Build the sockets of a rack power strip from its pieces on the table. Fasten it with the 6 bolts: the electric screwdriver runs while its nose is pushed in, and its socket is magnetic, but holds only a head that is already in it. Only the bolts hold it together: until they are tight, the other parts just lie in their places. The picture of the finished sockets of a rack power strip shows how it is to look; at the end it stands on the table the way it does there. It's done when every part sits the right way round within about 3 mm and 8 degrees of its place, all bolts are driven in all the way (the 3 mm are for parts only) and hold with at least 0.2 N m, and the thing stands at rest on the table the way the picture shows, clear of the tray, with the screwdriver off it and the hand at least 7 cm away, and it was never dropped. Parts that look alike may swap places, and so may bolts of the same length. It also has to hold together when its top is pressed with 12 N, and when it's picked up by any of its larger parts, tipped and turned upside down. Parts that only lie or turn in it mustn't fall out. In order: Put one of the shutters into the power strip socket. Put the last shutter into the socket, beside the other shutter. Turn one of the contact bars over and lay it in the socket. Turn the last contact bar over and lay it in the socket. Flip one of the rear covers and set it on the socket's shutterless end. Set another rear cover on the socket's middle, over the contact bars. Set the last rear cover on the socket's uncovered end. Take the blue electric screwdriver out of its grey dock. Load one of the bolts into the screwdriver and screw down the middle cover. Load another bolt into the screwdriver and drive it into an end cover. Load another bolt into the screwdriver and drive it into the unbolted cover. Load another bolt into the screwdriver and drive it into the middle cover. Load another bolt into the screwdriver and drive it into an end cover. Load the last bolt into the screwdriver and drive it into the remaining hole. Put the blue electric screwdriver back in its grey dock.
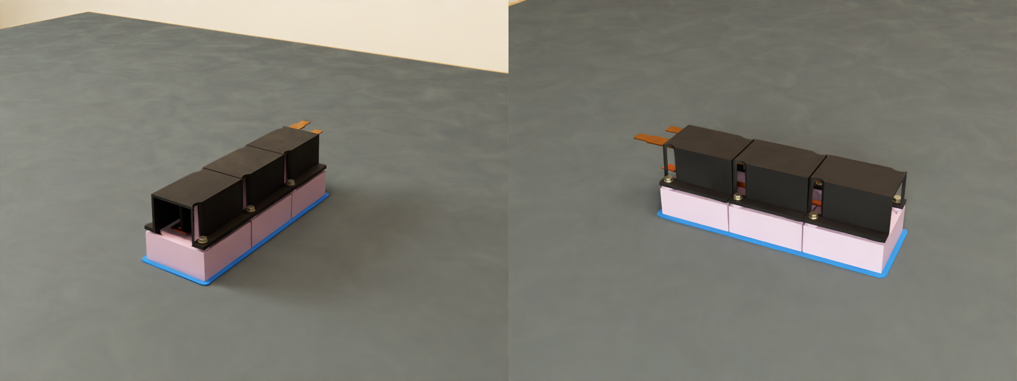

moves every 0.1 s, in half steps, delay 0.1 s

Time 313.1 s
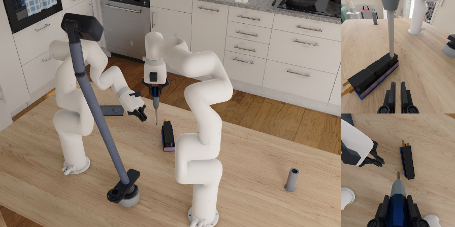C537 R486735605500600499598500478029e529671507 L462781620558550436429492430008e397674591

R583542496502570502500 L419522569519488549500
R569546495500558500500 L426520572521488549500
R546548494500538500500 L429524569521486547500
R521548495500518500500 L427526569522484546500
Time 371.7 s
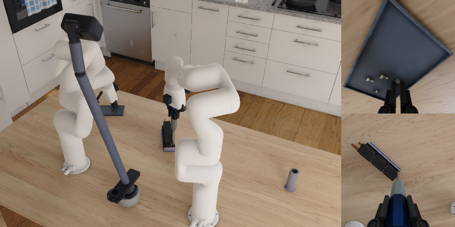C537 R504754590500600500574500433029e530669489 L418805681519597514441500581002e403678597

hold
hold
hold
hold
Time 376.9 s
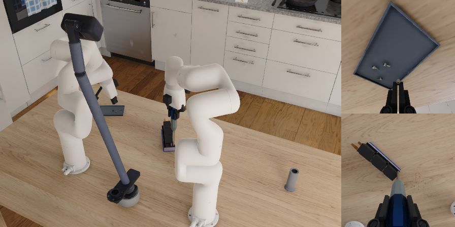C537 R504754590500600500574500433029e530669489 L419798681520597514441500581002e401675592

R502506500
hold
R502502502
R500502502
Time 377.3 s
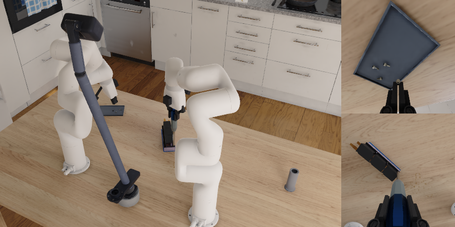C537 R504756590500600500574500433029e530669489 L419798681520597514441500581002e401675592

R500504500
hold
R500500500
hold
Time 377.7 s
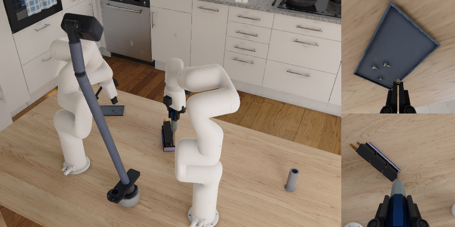C537 R504756590500600500574500433029e530669489 L419798681520597514441500581002e401675592

hold
R500500500
hold
hold
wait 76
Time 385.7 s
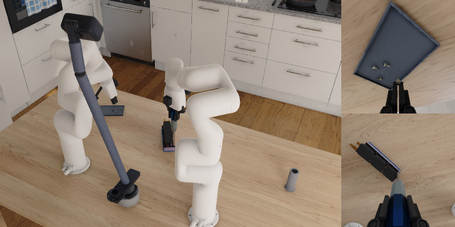C537 R504756590500600500574500433029e530669489 L419798681520597514441500581002e401675592

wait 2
L502500500500502500500
L507498496500510500500
L518492490502524500500
L533484481503542497500
L545480474505560495500
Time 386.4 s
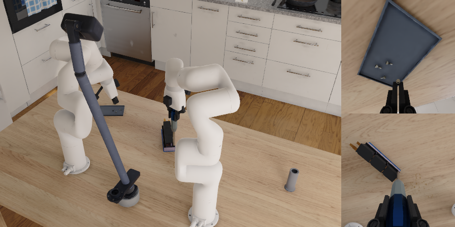C537 R504756590500600500574500433029e530669489 L422796679522597512456500590002e400675591

L556476467508574492500
L564472465510582490500
L570470462512586487500
L571472458515586486500
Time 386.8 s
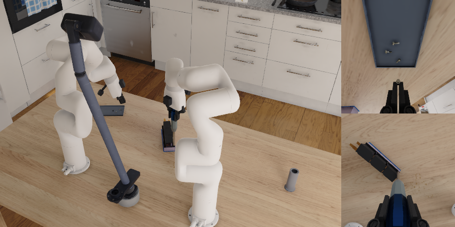C537 R504756590500600500574500433029e530669489 L436791672533594502511493599002e398673587

L565472459519582484500
L566472457520582481500
L567470459520582479500
L567470461522580477500
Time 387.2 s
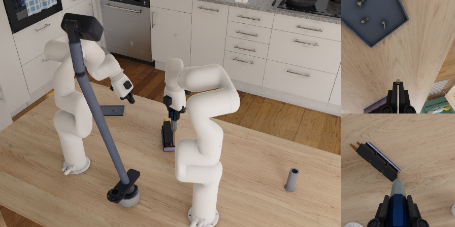C537 R504756590500600500574500433029e530669489 L450785663543590493563475573002e397672584

L563470462525578474500
L561472460529576473500
L558476458530574471500
L555484453532574468500
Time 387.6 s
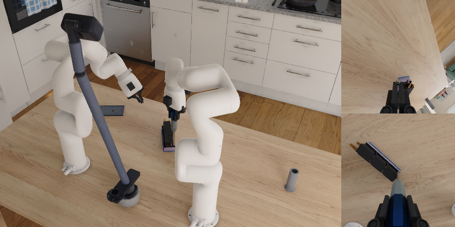C537 R504756590500600500574500433029e530669489 L463779655553583483584451523002e397671582

L551496444533574466500
L545504435537572465500
L540508430537568463500
L540508430540566460500
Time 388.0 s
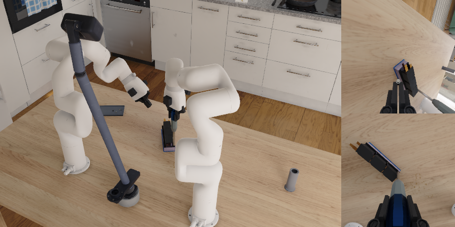C537 R504756590500600500574500433029e530669489 L473779642562574474566433466002e397671581

L539508434540564458500
L538510432542562458500
L536512431543560456500
L537512426545558453500
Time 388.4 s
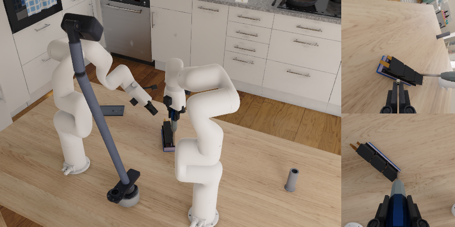C537 R504756590500600500574500433029e530669489 L481781627569563465519437425002e399671581

L534512429545554453500
L537512428548554450500
L538512430550552448500
L539510434548546448500
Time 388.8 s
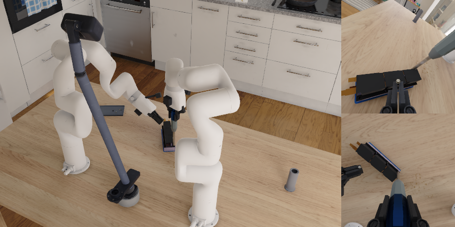C537 R504756590500600500574500433029e530669489 L489783612574552457469469410002e402672583

L536518441540536456500
L536524451532528466500
L528532469518514482500e531516522
L517530486507504492500
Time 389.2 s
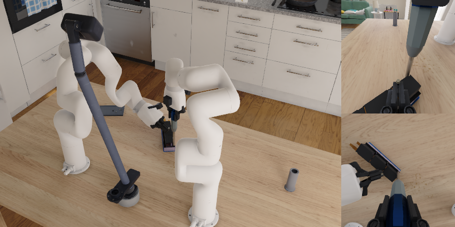C537 R504756590500600500574500433029e530669489 L496788603576544452447499415002e407675587

L505524493
L498512498
L496506499
hold
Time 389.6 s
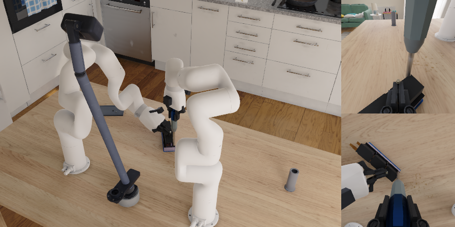C537 R504756590500600500574500433029e530669489 L497791602577543452447500415002e409676589

hold
L496508499
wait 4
R500504500
R500506500
R500508500
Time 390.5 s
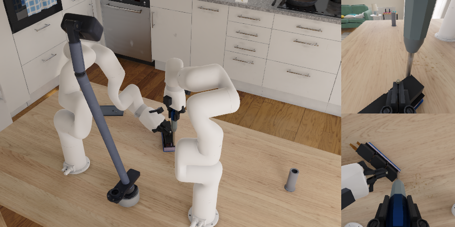C537 R504756590500600500574500433029e530669490 L497791602577543452447500415002e409677589

hold
R500508498
R502508498
R501508496
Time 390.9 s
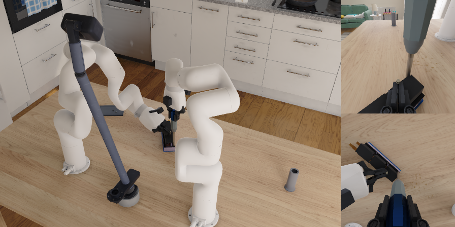C537 R504757590500600500574500433029e530669490 L497791602577543452447500415002e409677589

R501508496
hold
hold
hold
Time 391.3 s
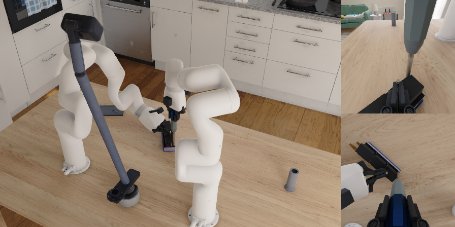C537 R504757590500600500574500433029e530669489 L497791602577543452447500415002e409677589

hold
hold
hold
R501510496
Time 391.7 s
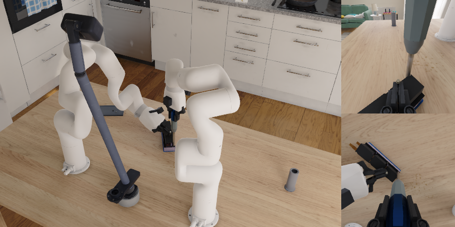C537 R504757590500600500574501433029e530669489 L497791602577543452447500415002e409677589

hold
hold
hold
hold
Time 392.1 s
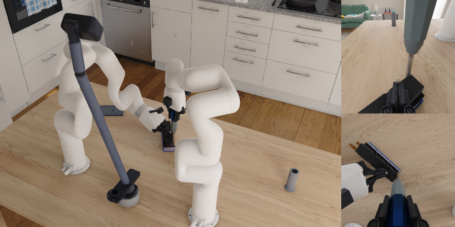C537 R504757590500600501574501433029e530669489 L497791602577543452447500415002e409677589

R502510498
hold
hold
hold
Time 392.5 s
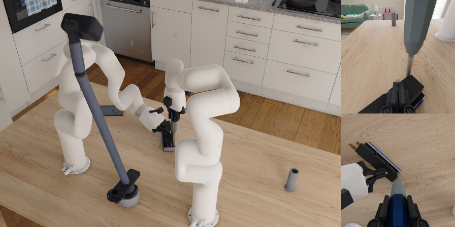C537 R504757590499600500574501433029e530669489 L497791602577543452447500415002e409677589

R502510498
hold
hold
R501510496
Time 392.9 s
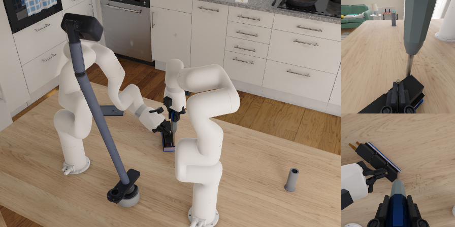C537 R504757590499600500574501433029e530669489 L497791602577543452447500415002e409677589

hold
hold
hold
R500510498
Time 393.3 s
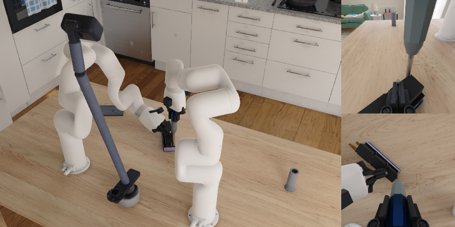C537 R504758590499600501574501433029e530669489 L497791602577543452447500415002e409677589

hold
hold
hold
R501510496
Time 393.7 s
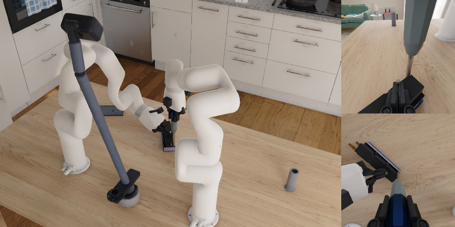C537 R504758590500600500574500433029e530669490 L497791602577543452447500415002e409677589

hold
hold
hold
hold
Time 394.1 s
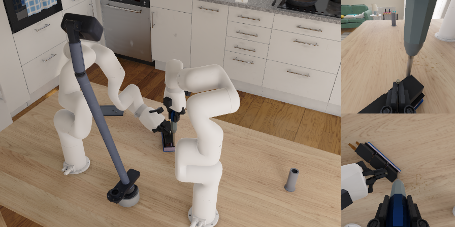C537 R504758590500600500574501433029e530669489 L497791602577543452447500415002e409677589

R502510498
hold
hold
hold
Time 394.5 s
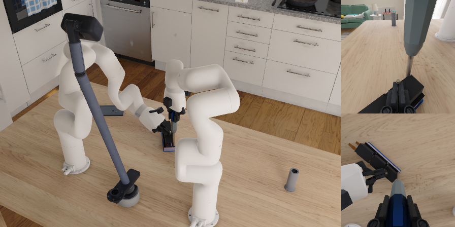C537 R504758590500600500574501433029e530669489 L497791602577543452447500415002e409677589

hold
R501510496
hold
hold
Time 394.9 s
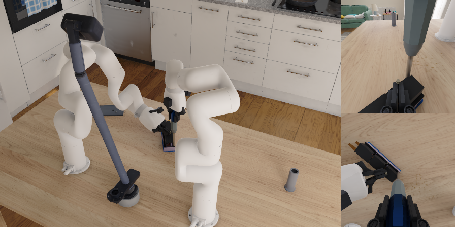C537 R504758590500600500575501434029e530669489 L497791602577543452447500415002e409677589

hold
R500510498
hold
hold
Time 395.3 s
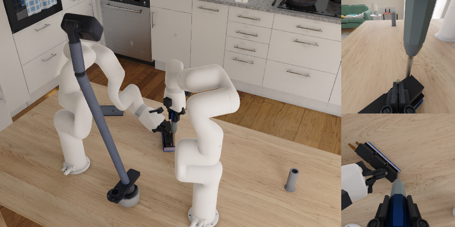C537 R504758590500600500574500433029e530669490 L497791602577543452447500415002e409677589

R501510496
hold
hold
hold
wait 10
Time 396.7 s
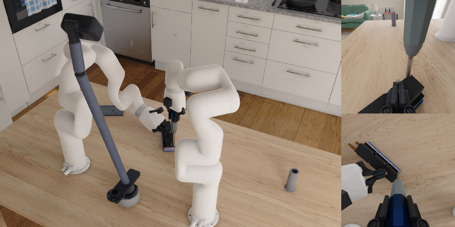C537 R504758590500600500574501433029e530669489 L497791602577543452447500415002e409677589

hold
R501506496
R501502496
R502496498
R502488500
R500474502
